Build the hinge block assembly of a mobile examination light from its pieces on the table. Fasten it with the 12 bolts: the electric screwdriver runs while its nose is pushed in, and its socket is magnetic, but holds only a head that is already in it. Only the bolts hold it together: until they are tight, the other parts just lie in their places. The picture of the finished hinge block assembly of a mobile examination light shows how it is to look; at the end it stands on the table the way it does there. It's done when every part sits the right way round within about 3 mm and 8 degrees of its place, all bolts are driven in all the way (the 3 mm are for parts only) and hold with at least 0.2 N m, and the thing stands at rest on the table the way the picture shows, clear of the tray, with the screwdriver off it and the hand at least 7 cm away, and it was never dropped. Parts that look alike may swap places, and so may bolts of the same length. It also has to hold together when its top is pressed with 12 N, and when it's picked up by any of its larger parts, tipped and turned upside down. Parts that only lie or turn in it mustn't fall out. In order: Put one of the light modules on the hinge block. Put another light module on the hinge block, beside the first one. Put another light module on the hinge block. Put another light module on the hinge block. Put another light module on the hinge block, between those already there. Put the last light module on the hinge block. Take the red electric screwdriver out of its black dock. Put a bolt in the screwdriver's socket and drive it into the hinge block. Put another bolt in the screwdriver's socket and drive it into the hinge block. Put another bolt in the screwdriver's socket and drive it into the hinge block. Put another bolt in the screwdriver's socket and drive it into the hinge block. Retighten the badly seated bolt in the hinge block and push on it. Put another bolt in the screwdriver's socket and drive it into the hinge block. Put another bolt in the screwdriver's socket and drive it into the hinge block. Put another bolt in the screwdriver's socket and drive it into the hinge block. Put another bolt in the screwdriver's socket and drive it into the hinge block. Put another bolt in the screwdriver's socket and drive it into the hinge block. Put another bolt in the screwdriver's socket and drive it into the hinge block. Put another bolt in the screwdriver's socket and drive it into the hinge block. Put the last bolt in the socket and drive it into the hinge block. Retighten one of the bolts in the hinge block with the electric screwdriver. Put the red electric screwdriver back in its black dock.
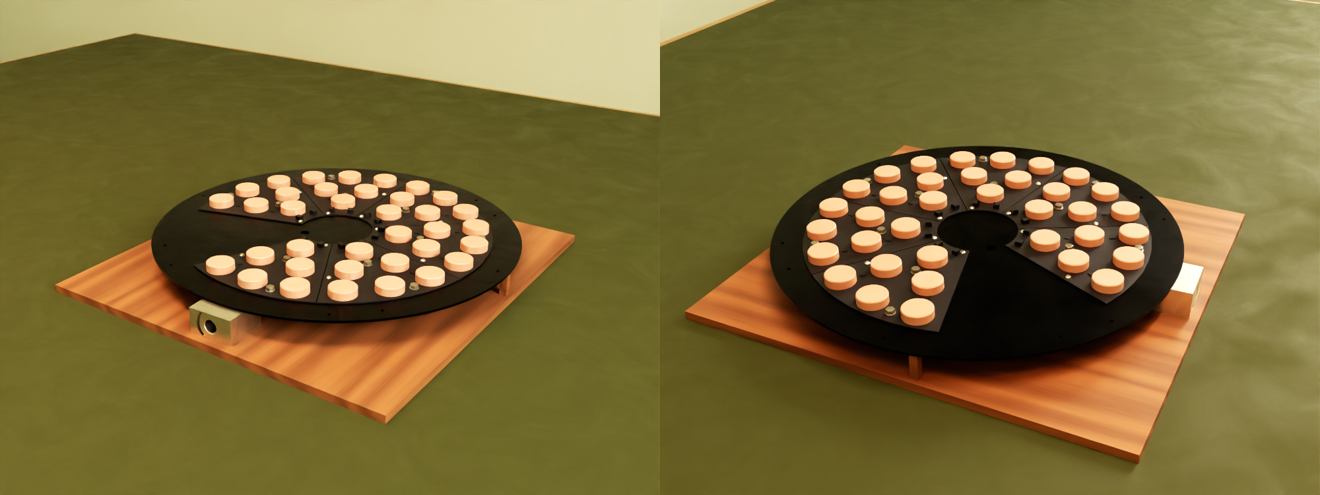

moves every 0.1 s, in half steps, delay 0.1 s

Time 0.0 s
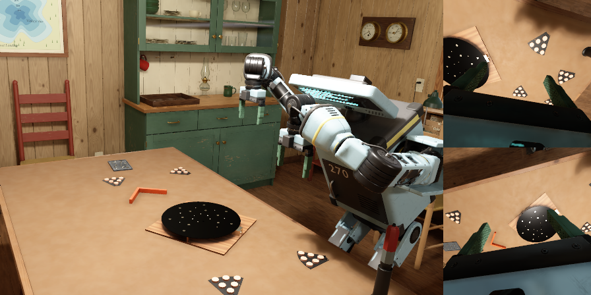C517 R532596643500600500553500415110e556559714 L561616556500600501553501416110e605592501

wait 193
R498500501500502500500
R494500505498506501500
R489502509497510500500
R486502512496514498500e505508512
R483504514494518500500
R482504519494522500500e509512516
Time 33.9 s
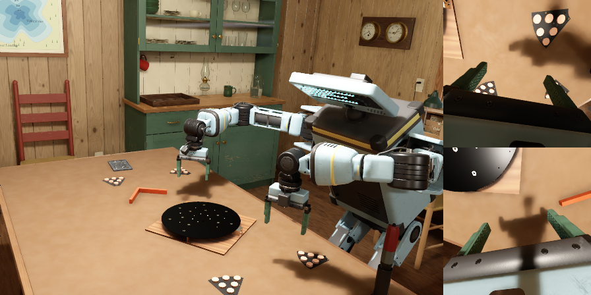C517 R477662646500600500402500519110e529601703 L554652527500600501585500447110e619587488

L500492500
hold
hold
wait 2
B502503500
B506509500
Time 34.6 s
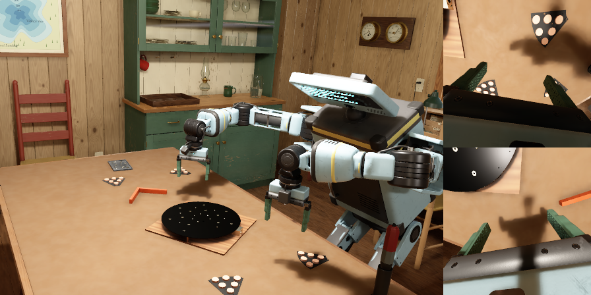C517 R477662646500600499402500519110e529601703 L554650527500600501585500447110e620586488

B512516500
L499502496500500500500 B516523500
B520528500
B522531501
B523532501
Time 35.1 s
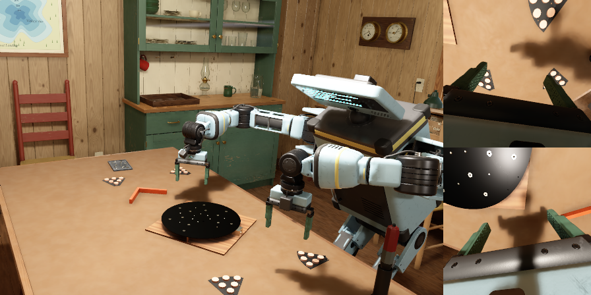C517 R476662630500600500402500519110e528601687 L553650511500600500585500447110e619586472

B523532500
B521530500
B518526500
B515521500
B511515500
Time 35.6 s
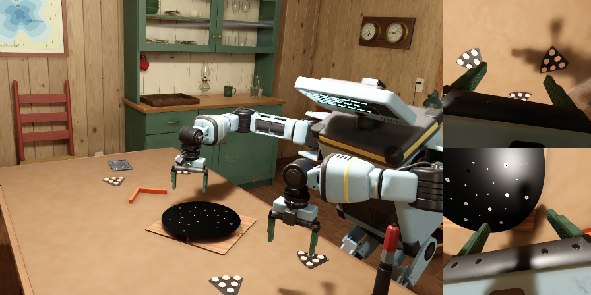C517 R475662611500600500402500519110e527601668 L552650492500600501585500447110e618586453

B505507500
hold
hold
hold
hold
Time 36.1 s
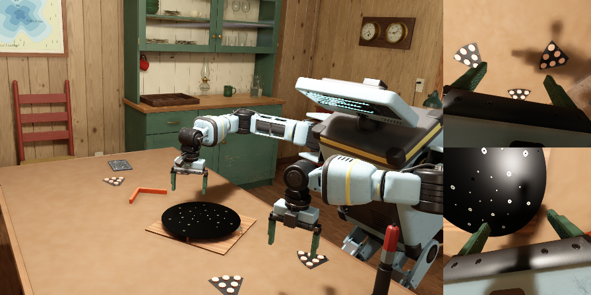C517 R475662609500600499402500519110e527601666 L552650490500600500585500447110e617586451

hold
hold
hold
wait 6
L504504499500500500493
L512510495
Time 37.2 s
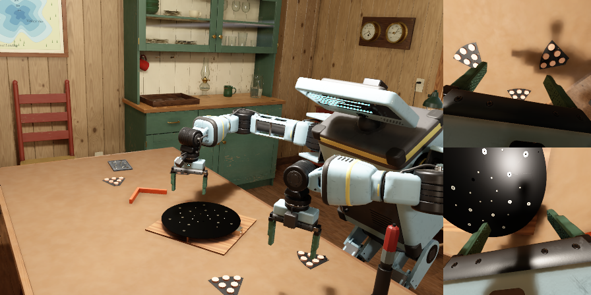C517 R475662609500600500402500519110e527601666 L552650490500600500585500447110e618586451

L525524486500500500478
L540538479
L554550474500500500466
L564558470
L567560471500500500467
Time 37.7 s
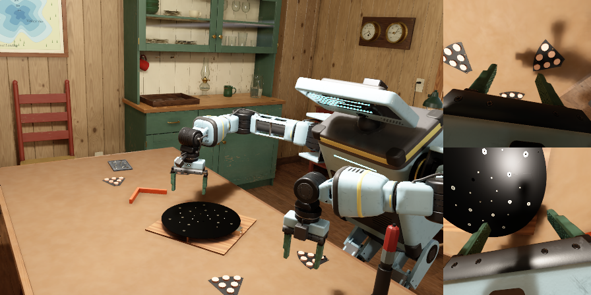C517 R475662609500600500402500519110e527601666 L562660485500600500585500447061e628592444

L559554473
L545542479502500499487
L531528486e525506489
Re500500500 L516514491
L506504498
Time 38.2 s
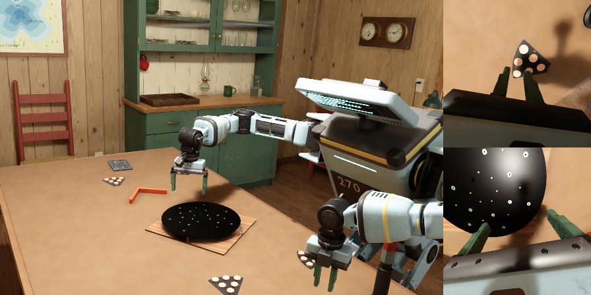C517 R475662609500600500402500519110e527602666 L575672479500600501585500447028e637596439

hold
hold
hold
hold
hold
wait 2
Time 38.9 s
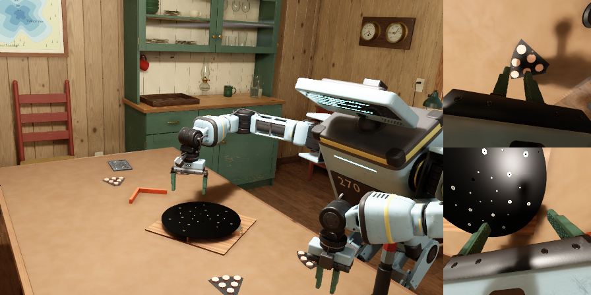C517 R475662609500600500402500519110e527601666 L575672479500600501585500447028e637595439

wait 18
L500502500
L500508500
L499518498498502501500
L497530500
L497540503
L497540503
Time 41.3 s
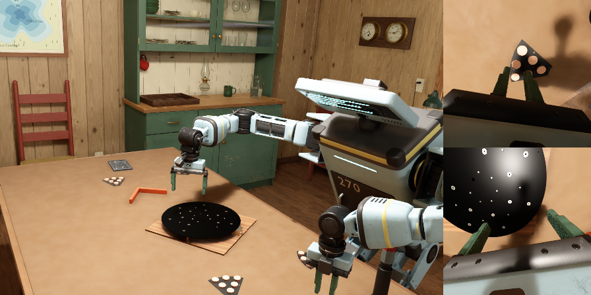C517 R475662609500600500402500519110e527601666 L575678479500600500584500447028e636598439

L498534504
L498526501
L500520500
L500514500
L500508500
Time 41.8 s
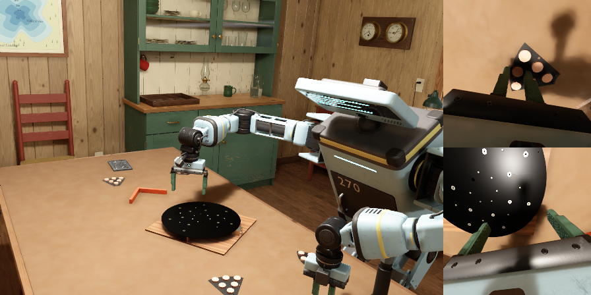C517 R475662609500600500402500519110e527601666 L574685479500600500584500446028e634602440

L500504500
hold
hold
L500500500500500500472
hold
